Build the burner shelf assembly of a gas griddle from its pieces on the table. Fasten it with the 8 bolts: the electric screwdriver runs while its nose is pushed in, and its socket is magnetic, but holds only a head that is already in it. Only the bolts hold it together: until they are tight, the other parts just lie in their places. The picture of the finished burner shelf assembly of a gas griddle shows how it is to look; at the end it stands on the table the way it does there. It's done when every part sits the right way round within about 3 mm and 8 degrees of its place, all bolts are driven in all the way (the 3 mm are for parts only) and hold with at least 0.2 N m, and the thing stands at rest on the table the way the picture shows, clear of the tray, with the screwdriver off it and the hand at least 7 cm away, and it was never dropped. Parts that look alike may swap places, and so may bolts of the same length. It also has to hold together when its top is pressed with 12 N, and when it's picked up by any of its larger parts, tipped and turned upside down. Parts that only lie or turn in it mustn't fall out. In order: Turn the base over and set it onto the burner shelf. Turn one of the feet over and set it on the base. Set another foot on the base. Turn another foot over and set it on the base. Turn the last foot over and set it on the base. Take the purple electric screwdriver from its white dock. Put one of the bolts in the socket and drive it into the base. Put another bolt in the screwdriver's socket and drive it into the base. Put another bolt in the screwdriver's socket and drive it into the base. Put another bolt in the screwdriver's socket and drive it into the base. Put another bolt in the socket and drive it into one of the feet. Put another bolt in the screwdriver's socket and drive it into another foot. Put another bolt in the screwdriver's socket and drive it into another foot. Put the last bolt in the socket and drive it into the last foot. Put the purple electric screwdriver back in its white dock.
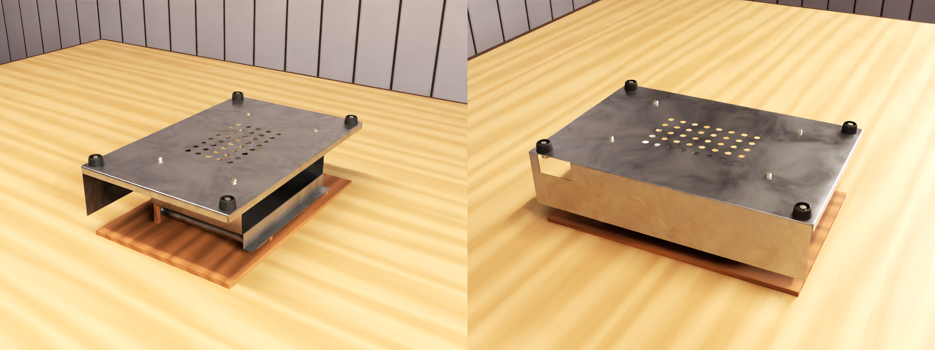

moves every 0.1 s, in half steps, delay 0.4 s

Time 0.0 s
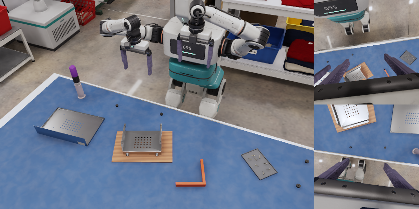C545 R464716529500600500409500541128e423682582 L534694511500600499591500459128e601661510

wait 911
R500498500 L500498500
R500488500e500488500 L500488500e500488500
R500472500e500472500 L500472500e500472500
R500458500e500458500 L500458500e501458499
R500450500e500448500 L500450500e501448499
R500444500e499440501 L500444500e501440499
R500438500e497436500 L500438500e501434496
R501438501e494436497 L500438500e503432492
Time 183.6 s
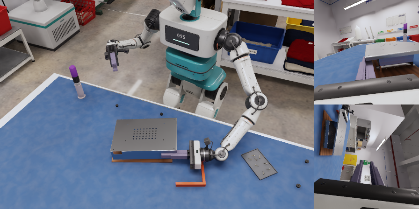C545 R434711532521486403496401513025e463747653 L493763431400502504504500600000e606729479

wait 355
L497500500
L494500500
L492500500
L489500500
L487500499500498500500
L486502497
L490504499500498497500
L496508501500500494500
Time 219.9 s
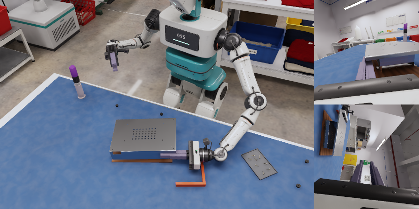C545 R434711532521486403496401513025e463747653 L492763431400502504504500600000e605729479

L501514501500500494500
L501516501500500494500
L500514500500500494500
L500510500
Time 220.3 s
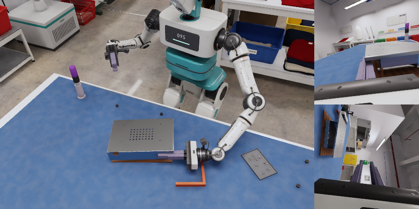C545 R434711532521486403496401513025e463747653 L489763431400503503503500600000e603730479

hold
L500504500499500496500
hold
hold
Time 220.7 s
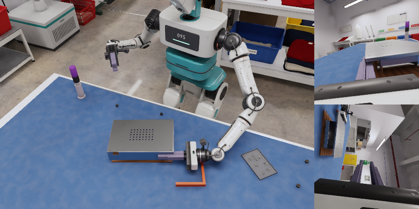C545 R434711532521486403496401513025e463747653 L489765431400504503503500600000e602730479

hold
hold
hold
hold
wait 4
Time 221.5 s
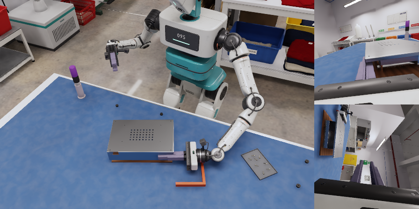C545 R434711532521486403496401513025e463747653 L489766431400505503503500600000e602730479

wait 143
L500502500499500496514
L500502500499500496512
hold
hold
hold
hold
hold
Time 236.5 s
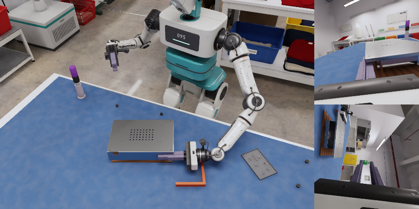C545 R434711532521486403496401513025e463747653 L489766431400505503503500600000e603730479

hold
hold
hold
hold
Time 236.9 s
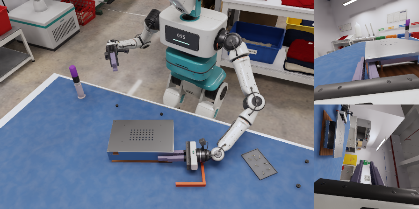C545 R434711532521486403496401513025e463747653 L489766431400506503503501600012e603730479

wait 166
L503502500500500497500
L507506499500500494500
L513508499500500489500
L517510500499500482500
L525508497499500479500
L538506496500500480500
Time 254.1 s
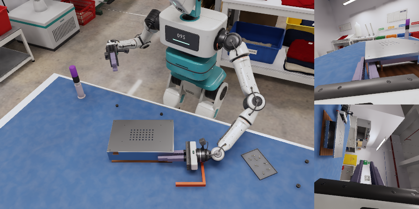C545 R434711532521486403496401513025e463747653 L489766431400507503503501600012e603729478

L548502495500500483500
L552498496499500487500e538460496
L555488499500502492500
L557480500500502494500
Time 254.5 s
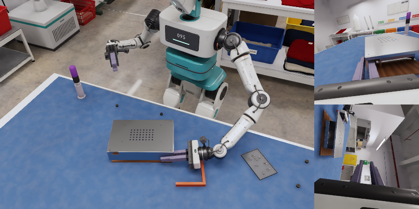C545 R434711532521486403496401513025e463747653 L493768431402519502503501600012e608724477

L550462499500502497500
L538438499501502499500
L521416499
L501404499500500500500
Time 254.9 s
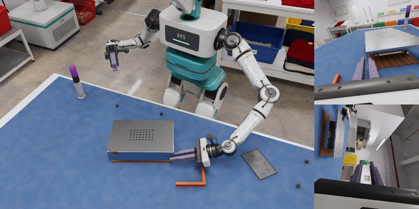C545 R434711532521486403496401513025e463747653 L505767430404529502503501600012e617715476

L489412500
L486432503
L490458504
hold
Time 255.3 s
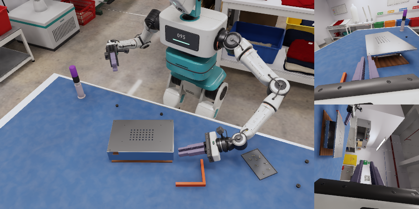C545 R434711532521486403496401513025e463747653 L513754430405531503503500600012e626706478

L499498501
L500500500
hold
hold
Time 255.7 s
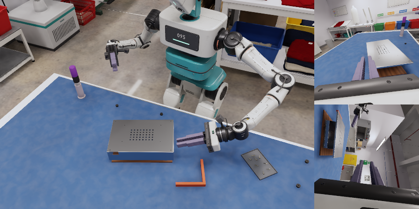C545 R434711532521486403496401513025e463747653 L511739430405531503503501600012e628700478

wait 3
R499500501 L496500501 B500500495
R496500510500502500500 L486500503500502500500 B500500486
R490500521500506500500 L470500507500506500500 B500500475
R487500530500508500500 L458500511500508500500 B500500465
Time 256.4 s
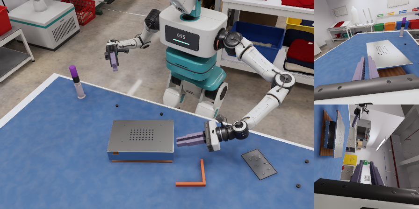C545 R434711532521486403496401513025e463747653 L511739430405531503503501600012e628700478

R487500532500508500500 L453500515500508500500 B500500456
R488500534500508500500 L456500515499508499500 B500500447
R490500532500508500500 L457500517500508500500 B500500439
R493500530500508500500 L462500518500506500500e468500490 B500500433
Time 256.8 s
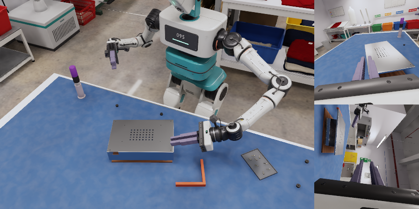C545 R431711539515486402497401513025e468746658 L501739432405531509509501600012e621701473

R497500525499506499500 L469500517500504500500 B500500429
R500500520497504500500 L477498514500504500500 B500500425
R501500516499504501500 L483502514499504499500 B500500423
R500500511 L489500511 B500500422
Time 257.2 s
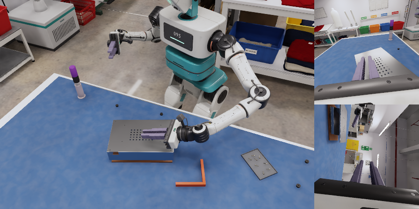C545 R424711565492487401500401513025e487746671 L468739445410531530532501595012e594704460

R500498506 L494498506500500500500 B500500423
L500500500 B500500426
R499500496 L504500493 B500500430
R497500489500498500500 L510500487500498500500 B500500435
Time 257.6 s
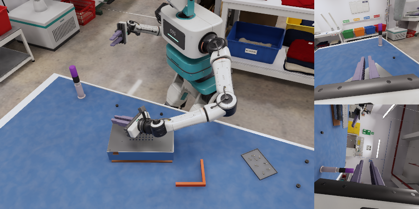C545 R422711597466486407504401513025e513746680 L433739471421531553556501583012e558704451

R494500483500496500500 L511500480500496500500 B500500441
R492500480500494500500 L514500475500494500500 B500500449
R490500476500494500500 L516500470500494500500 B500500458
R487500473500494500500 L519500465500492500500 B500500468
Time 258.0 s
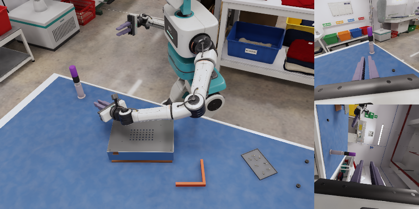C545 R428711625445486417507401512025e536746684 L409739499435531570573500568012e527704451

R486500469500492500500 L521500459500492500500 B500500478
R485500467500490500500 L521500456500492500500 B500500488
R483500466501490499500 L521500456500492500500 B497500498
R485500467501492499500 L521500456501492501500 B489500507
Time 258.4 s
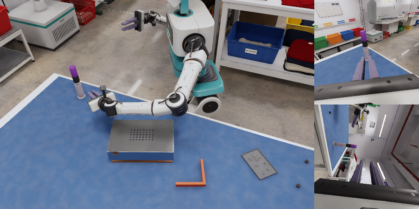C545 R434711639436486425509401511025e548746686 L400739516444532577581501558012e510703454

R489498469500492500500 L523498458501492501500 B477500514
R492498472499494501500 L524496465500492500500 B465499520
R493498476500496500500 L520498472500494500500 B454499525
R494500480500496500500 L517498475500496500500 B446499529
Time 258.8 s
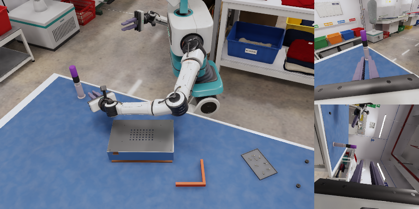C545 R433711636438486423508401511025e546746690 L401739513443532576580500560012e513701452

R499500482500496500500 L516500476500496500500 B441498533
R499498484500496500500 L513498482500496500500 B438498535
R499500490 L510500490 B437498535
R499500496 L506500494500498500500 B439498534
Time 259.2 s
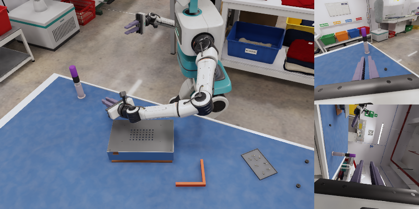C545 R442711625447486417507401512025e548746693 L425739499434531568572500569012e542699450

L500500500 B444498532
R497500506 L493500507 B450498529
R499502510e507504496 L489502511500502500500 B458499524
R501502516500504500500 L484500515500504500500 B468500518
